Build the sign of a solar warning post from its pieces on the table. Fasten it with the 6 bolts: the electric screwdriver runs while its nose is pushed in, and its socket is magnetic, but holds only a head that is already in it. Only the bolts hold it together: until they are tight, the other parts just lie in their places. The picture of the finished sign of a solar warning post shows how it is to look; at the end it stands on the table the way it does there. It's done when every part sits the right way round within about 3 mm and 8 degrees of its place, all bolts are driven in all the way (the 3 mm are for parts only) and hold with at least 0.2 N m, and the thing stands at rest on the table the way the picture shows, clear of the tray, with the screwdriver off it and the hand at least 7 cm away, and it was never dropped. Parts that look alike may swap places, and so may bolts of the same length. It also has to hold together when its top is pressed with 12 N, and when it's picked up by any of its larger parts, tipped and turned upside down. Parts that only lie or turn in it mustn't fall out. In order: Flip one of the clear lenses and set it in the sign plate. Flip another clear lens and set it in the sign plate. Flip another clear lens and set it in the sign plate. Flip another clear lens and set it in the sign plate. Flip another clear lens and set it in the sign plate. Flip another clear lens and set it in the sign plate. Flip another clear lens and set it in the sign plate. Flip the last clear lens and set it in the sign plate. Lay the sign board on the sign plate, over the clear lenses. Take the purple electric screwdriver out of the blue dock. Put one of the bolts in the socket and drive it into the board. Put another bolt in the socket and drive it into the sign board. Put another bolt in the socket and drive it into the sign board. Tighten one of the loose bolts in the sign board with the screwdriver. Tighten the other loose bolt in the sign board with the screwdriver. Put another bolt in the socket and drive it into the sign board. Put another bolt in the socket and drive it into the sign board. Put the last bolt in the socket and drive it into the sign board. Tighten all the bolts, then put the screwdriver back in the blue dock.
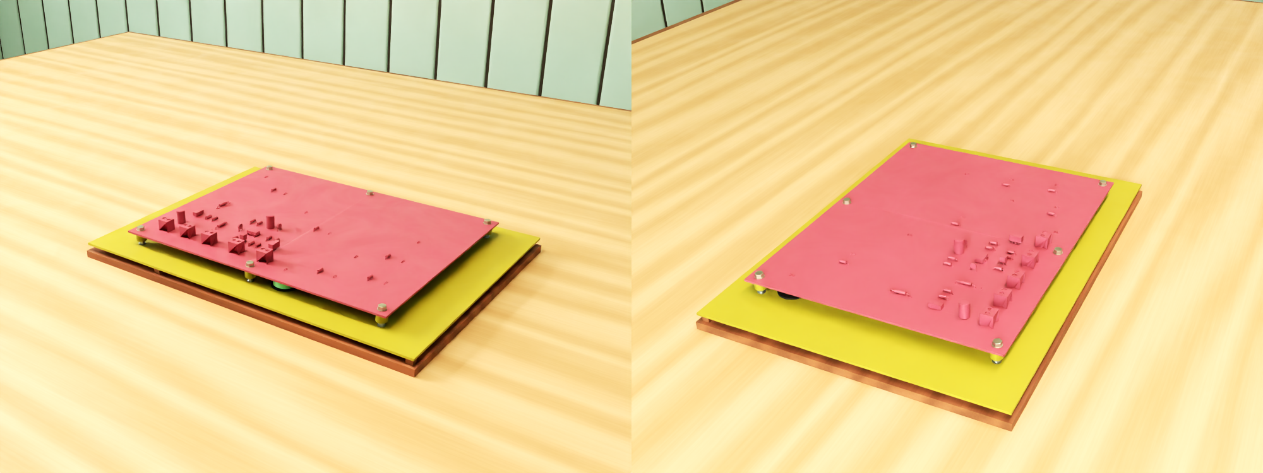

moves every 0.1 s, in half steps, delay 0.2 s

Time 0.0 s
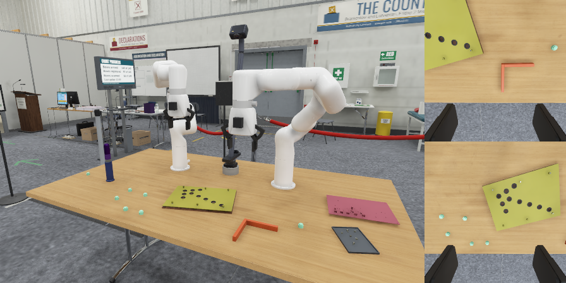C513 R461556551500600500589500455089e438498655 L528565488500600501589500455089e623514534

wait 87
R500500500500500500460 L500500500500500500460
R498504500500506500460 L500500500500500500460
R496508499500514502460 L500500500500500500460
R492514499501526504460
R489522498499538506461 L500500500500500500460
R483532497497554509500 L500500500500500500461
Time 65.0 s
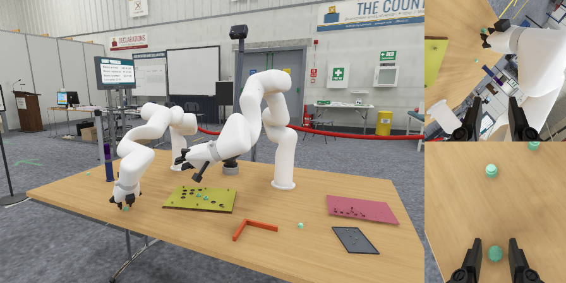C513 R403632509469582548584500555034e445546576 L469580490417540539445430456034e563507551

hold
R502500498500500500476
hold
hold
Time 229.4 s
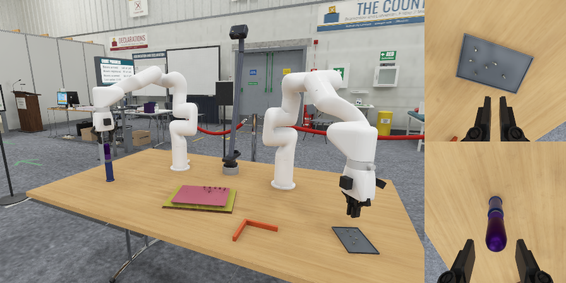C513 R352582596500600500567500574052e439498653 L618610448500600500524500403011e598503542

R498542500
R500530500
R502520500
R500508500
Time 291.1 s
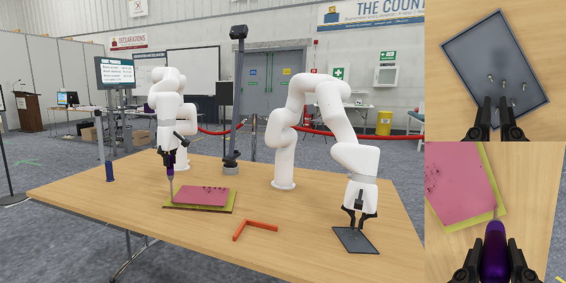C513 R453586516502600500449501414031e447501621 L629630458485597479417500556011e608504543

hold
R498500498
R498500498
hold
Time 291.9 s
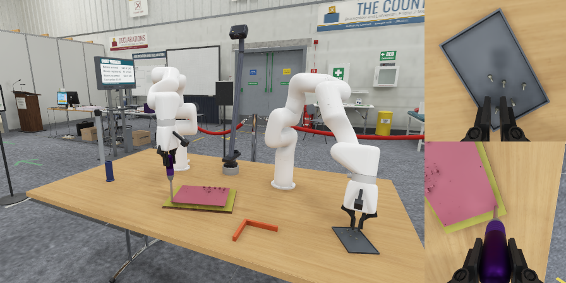C513 R453586516503600500449502414031e447502620 L629630458485597479417500556011e608504543

R502500498
hold
R504498499
hold
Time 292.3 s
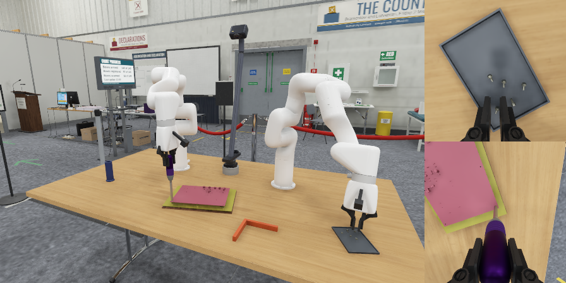C513 R453586516503600501449502414031e447502620 L629630458485597479417500556011e608504543

R502498500
R500498500
R498498502
hold
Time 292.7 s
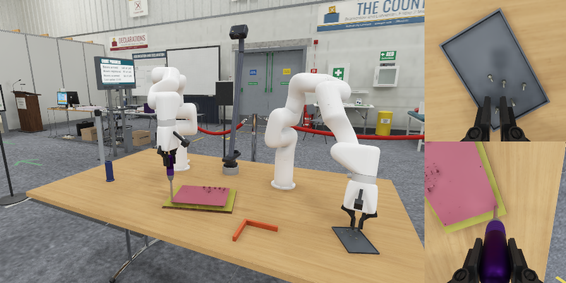C513 R453586516502600501449502414031e447502620 L629630458485597479417500556011e608504543

hold
hold
hold
Re491500497
hold
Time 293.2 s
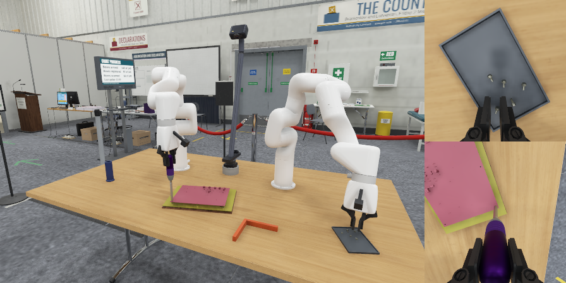C513 R453586516502600500449501414031e447501621 L629630458485597479417500556011e608504543

hold
hold
hold
hold
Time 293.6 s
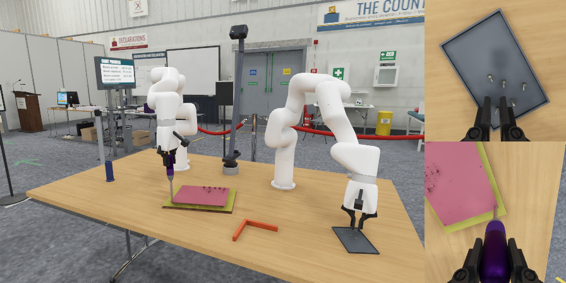C513 R453586516502600500449501414031e446501620 L629630458485597479417500556011e608504543

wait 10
R500500500
R502504498
R502506498
R502510500
hold
R500510500
R500508500
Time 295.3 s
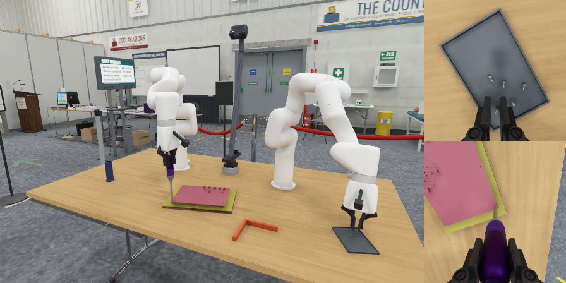C513 R453586516502600501449502414031e446502620 L629630458485597479417500556011e608504543

hold
hold
hold
hold
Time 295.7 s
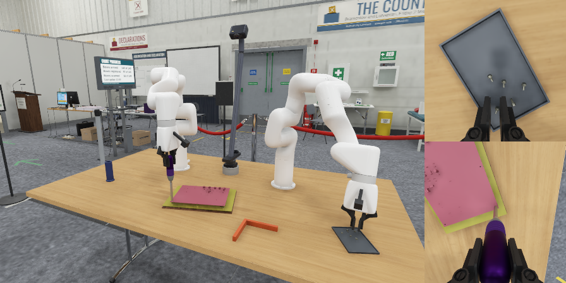C513 R453586516502600501449502414031e446502620 L629630458485597479417500556011e608504543

hold
hold
hold
hold
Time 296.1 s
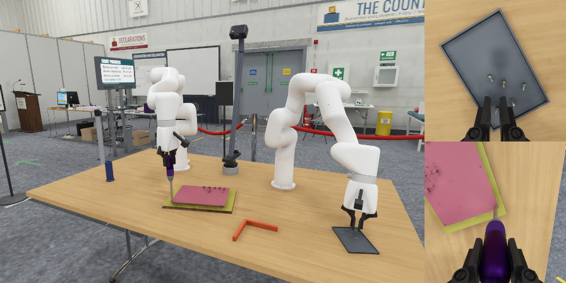C513 R453586516502600501449502414031e446502620 L629630458485597479417500556011e608504543

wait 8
R500508502
R500510502
hold
hold
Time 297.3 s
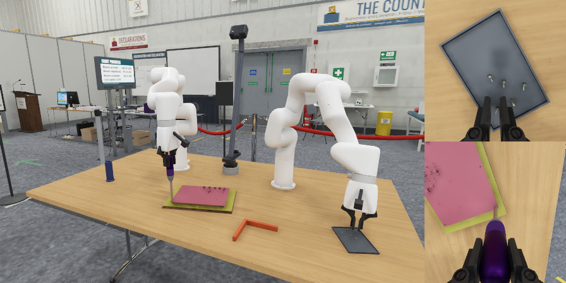C513 R453586516502600501449502414031e446502620 L629630458485597479417500556011e608504543

hold
hold
hold
hold
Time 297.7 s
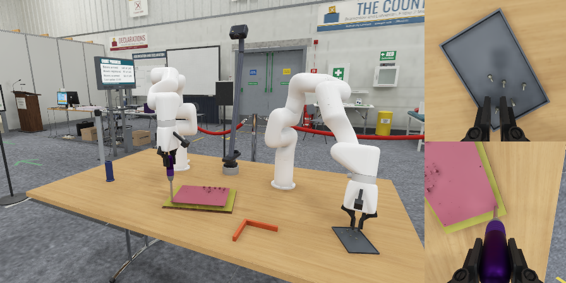C513 R453586516502600501449502414031e446502620 L629630458485597479417500556011e608504543

hold
hold
hold
hold
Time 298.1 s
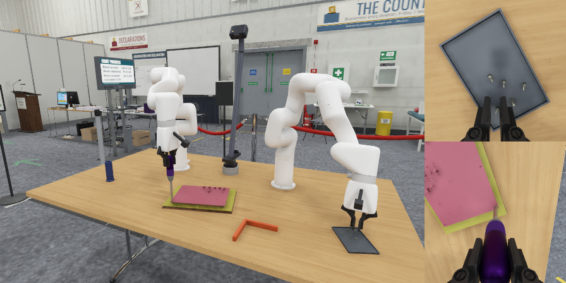C513 R453586516502600501449502414031e446502620 L629630458485597479417500556011e608504543

hold
hold
hold
hold
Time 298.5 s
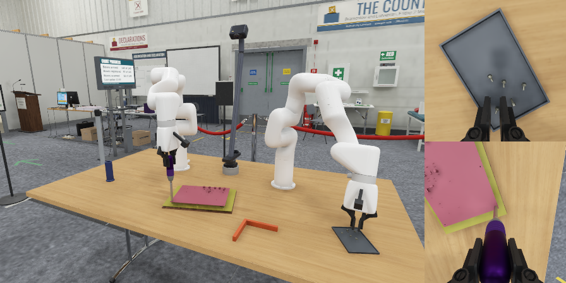C513 R453586516502600501449502414031e446502620 L629630458485597479417500556011e608504543

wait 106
L498502498
L493506497
L491508495
L493508497
L500508500
L503508504
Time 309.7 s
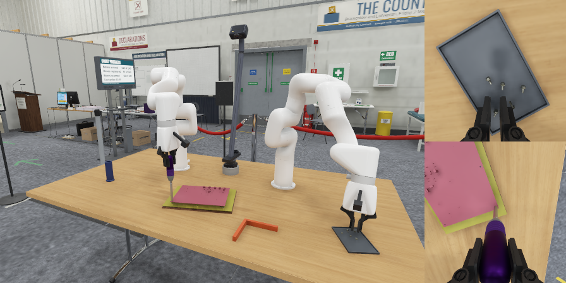C513 R453586516502600501449502414031e446502620 L628631458485597479417499556011e608505542

L503508506
L503506504
L500506502
L500504502
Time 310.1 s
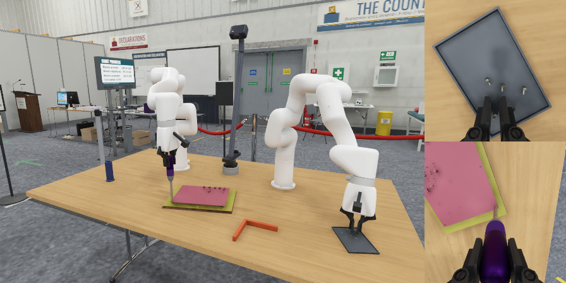C513 R453586516502600501449502414031e446502620 L628633458485597479417500556011e609505541

L500502502
L501502504
hold
L500504502
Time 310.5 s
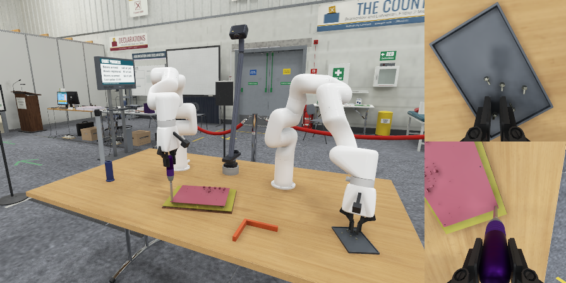C513 R453586516502600501449502414031e446502620 L628633458485597479417500556011e609505541

L500506502
R500498500500500500500 L500500500
hold
hold
hold
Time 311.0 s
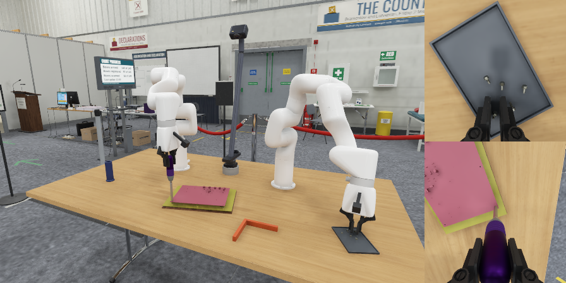C513 R453586516502600501449502414031e446502620 L628633459485597479417500556011e609505541

hold
hold
hold
hold
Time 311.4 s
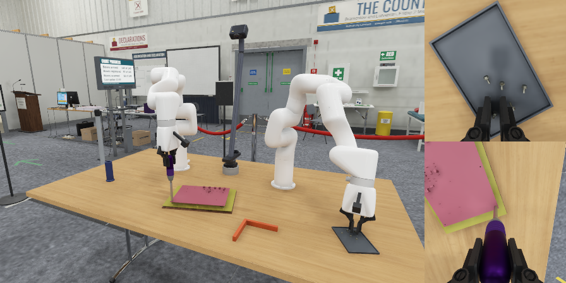C513 R453586516502600501449502414031e446502620 L628633459485597479417500556011e609505541

hold
hold
hold
hold
hold
L498500498500500500489
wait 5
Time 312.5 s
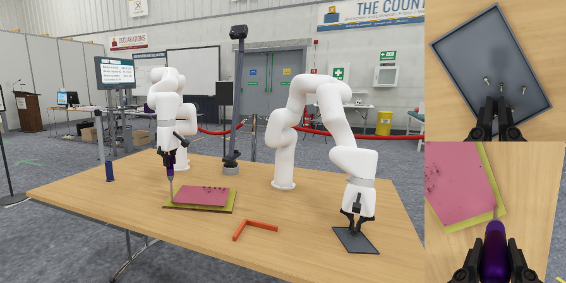C513 R453586516502600501449502414031e446502620 L628633458485597479417500556007e609505541

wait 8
L500500500500498500500
L500498498500492500500
L499498496500486500500
L501498494500476500500
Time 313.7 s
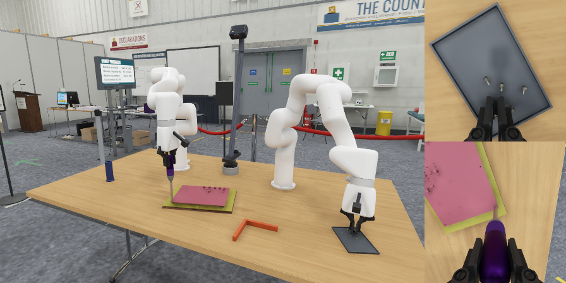C513 R453586516502600501449502414031e446502620 L628633458485597479417500556006e609505541

L503500493500466500500
L503500493500462500500
L503500493500462498500
L503500493500464498500
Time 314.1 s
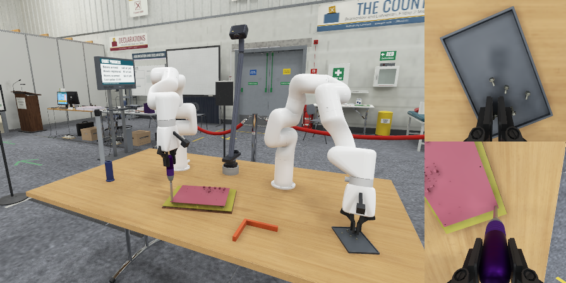C513 R453586516502600501449502414031e446502620 L628633457489597476408499539006e607505541

L501500492500462500500
L505500491500462500500
L503502493500464500500
L503500493500462498500
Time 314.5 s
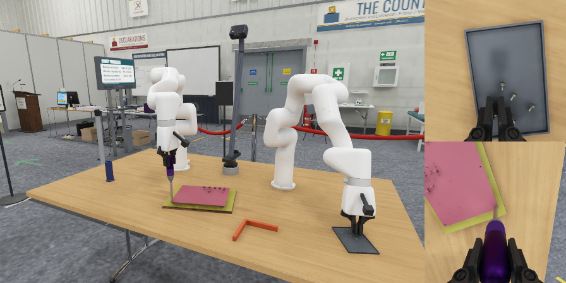C513 R453586516502600501449502414031e446502620 L629633456496597475401499513006e604505539

L503502495500464500500
L501500494500472500500
L503500495500482500500
L500500498500490498500
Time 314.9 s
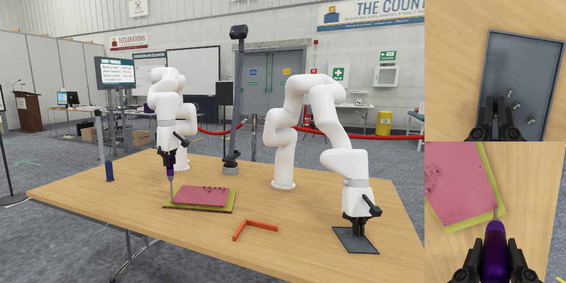C513 R453586516502600501449502414031e446502620 L630633455503597475401499485006e601506538

L500502500500496498514
L500500500500500500505
hold
L500500500
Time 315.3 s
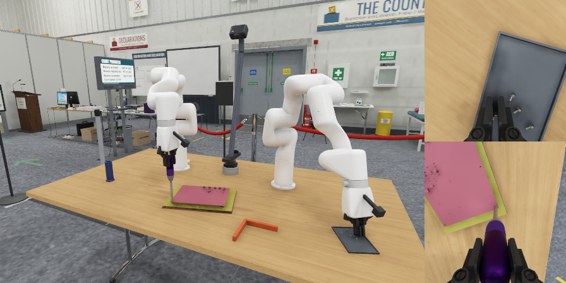C513 R453586516502600501449502414031e446502620 L630633454505597475402500481006e600506537

hold
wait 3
L500496500
L500490500502502500500
L500486502506504499500
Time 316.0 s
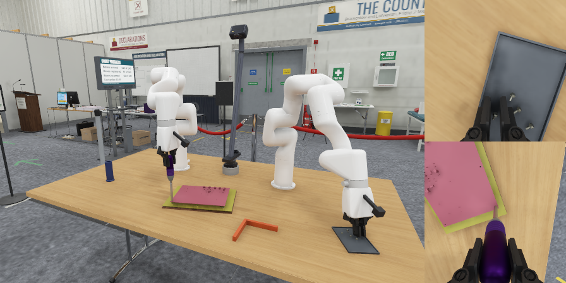C513 R453586516502600501449502414031e446502620 L630633454504597475402500481012e600506537

L499486506514510500500
L500490512522514500500
L501494516528520499500
L501500520531520501500
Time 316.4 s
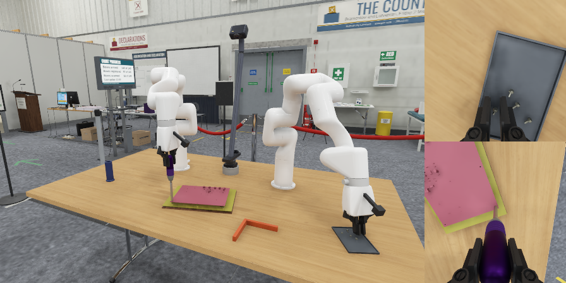C513 R453586516502600501449502414031e446502620 L630631455504598481401501486012e599505539

L501500518531522503500
L501500518529520503500
L500498514523514502500
L500500510516510501500
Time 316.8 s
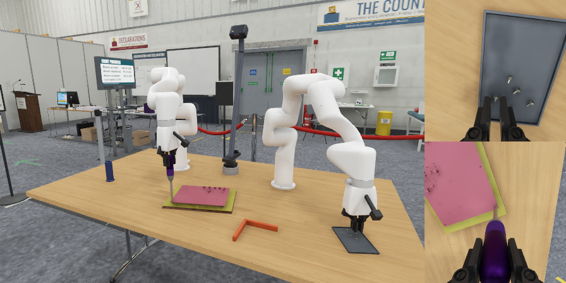C513 R453586516502600501449502414031e446502620 L630630459501600503400501503012e599506536

hold
hold
hold
L500500500
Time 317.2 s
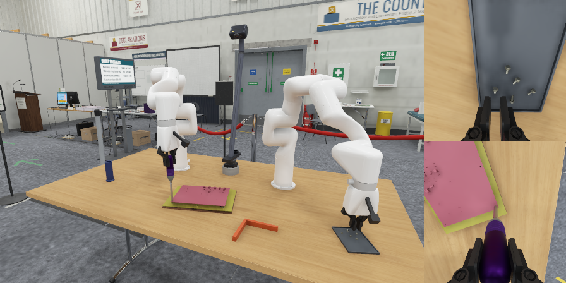C513 R453586516502600501449502414031e446502620 L630630460501599510400500508012e599507534

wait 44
L499504496500506502500
L501506492500512502500
L501508492500514500500
L501508496500510500500
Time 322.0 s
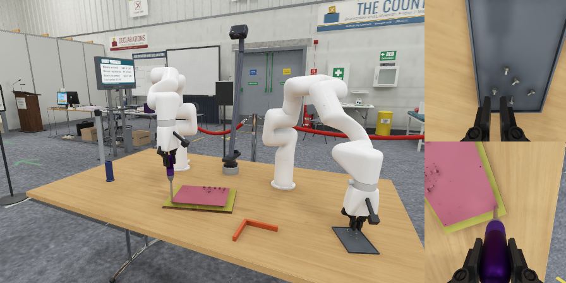C513 R453586516502600501449502414031e446502620 L630631460500599511401499511012e599508533

L500508502
L501508506
L499506506
L501504506
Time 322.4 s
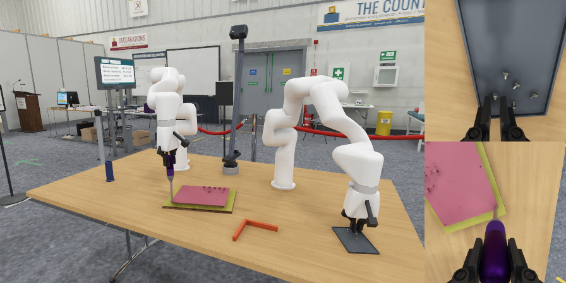C513 R453586516502600501449502414031e446502620 L630633460501599511401499516012e599509533

L501504506
L501504504
hold
L500504502
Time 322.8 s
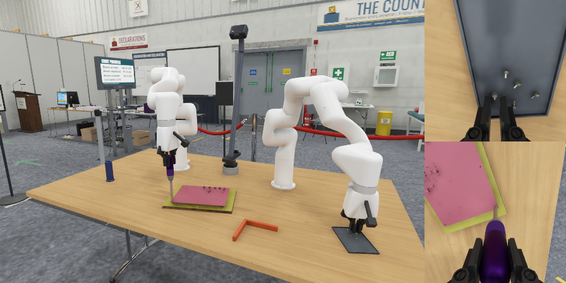C513 R453586516502600501449502414031e446502620 L630634461501599511401499516012e599508533

L500504502
L501506504
R500498500 L500500500
hold
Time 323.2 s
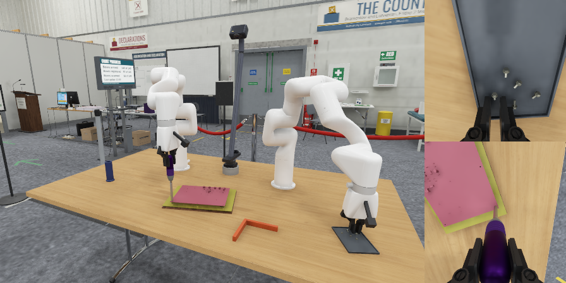C513 R453586516502600501449502414031e446502620 L630634461501599510401499516011e599508533

hold
hold
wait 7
R500496500
R500490500 L500502498500500500489
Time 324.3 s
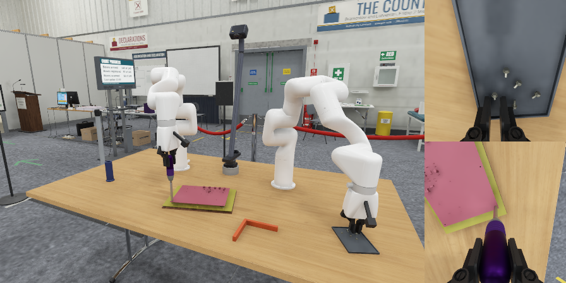C513 R453586516502600501449502414031e446502620 L630634461501599511401499516012e599508533

R500482500
R500472500
R500470500 L500502500
R500472502
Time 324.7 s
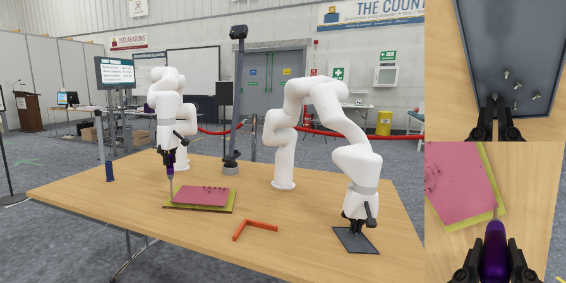C513 R453582516502600500449501414031e446501621 L630634461501599510401499516003e599509532

R502476500
R502480500
R500490500
hold
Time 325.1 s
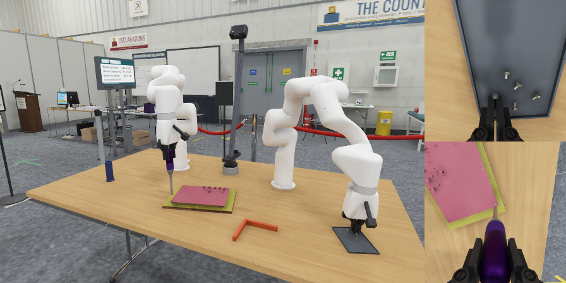C513 R453579516502600501449502414031e446501621 L630634461501599510401499516002e599509532

hold
hold
hold
hold
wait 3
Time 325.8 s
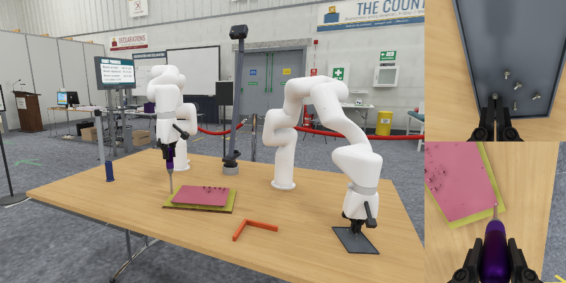C513 R453578516502600501449502414031e446501621 L630634461501599510401499516002e599509532

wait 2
R504494501 L500498500
R511490504 L500492500
R524480510 L494482503500502500500
R538472518 L487472506501506504500
R551462526 L472466513504512510500
R566456531 L459460519504518513500
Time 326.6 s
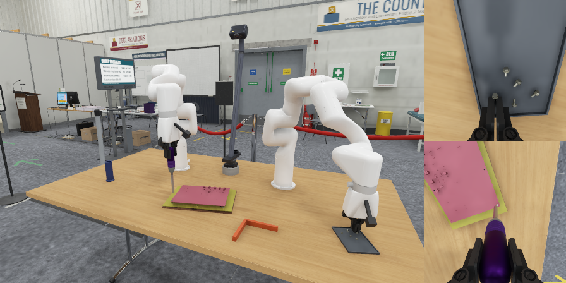C513 R456576517502600501449502414031e447500624 L629632461501599511401499517002e599507535

R575450536 L440458529505526519500
R582448539 L428458539506532523500
R576454540 L413460546507536529500
R571466536 L405460549505538530500
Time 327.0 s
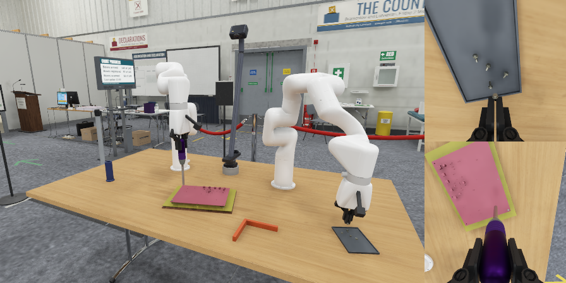C513 R470567524502600500449501414031e449499629 L620624466492599514406488531002e598503543

R555478527 L403466549503538532500
R542486519 L401474550502538532500
R524496510 L401482550500538535500
R513502506 L399486550498538535500
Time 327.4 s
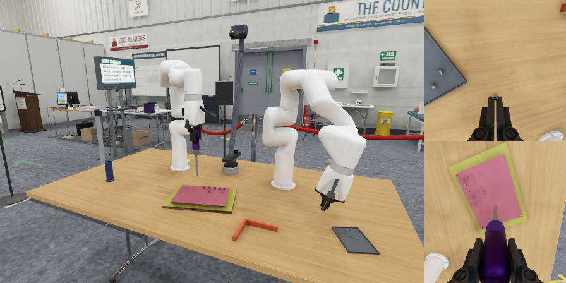C513 R484561531502600500449501414031e450498633 L598616477475594521424467556002e597500552

R502504502 L399492550498536535500
L395498551496536537500
L397502550494534538500
L403500547492532536500
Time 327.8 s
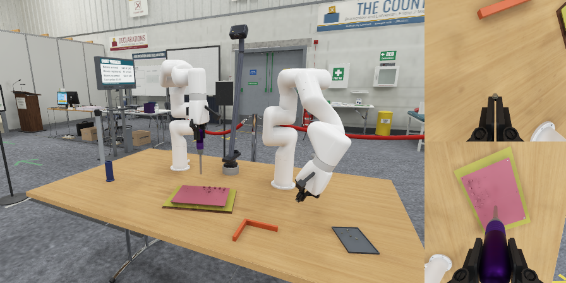C513 R486561532502600501449502414031e451498633 L580614485461588527447455572002e595498557

L399500550490532538500
L401502550488530539500
L399500550486528539500
L399496550484528537500
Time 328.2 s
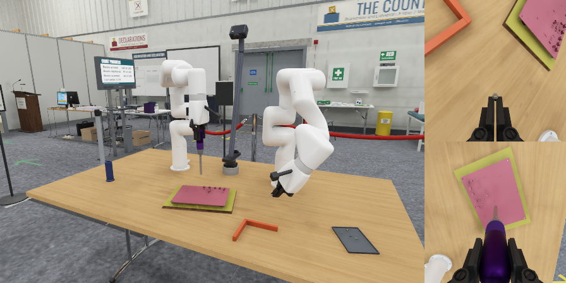C513 R486561532502600501449502414031e451498633 L559614495446578532478450584002e593498558

L403496549484526537500
L403502549484524539500
L403508549483522540500
L403510549481522540500
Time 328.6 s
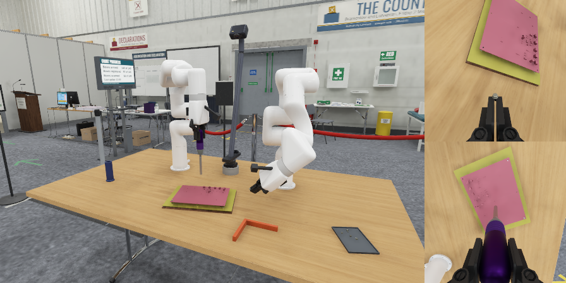C513 R485561532502600501449502414031e451498633 L539613506434566537508458590002e591498558

L401510550479520542500
L403512547479518540500
L403514547480516538500
L407514547481512534500
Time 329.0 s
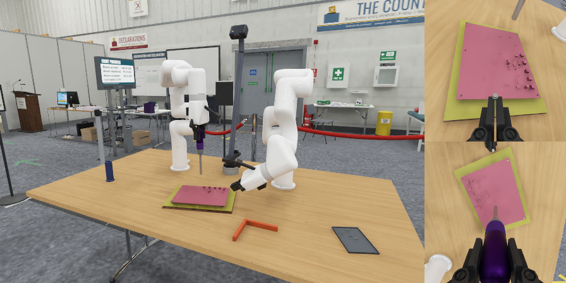C513 R485561532502600501449502414031e451498633 L519615516423551540532477592002e587500552

L416512541484508525500
L422510540489506518500
L434504530492502512500
L448502525
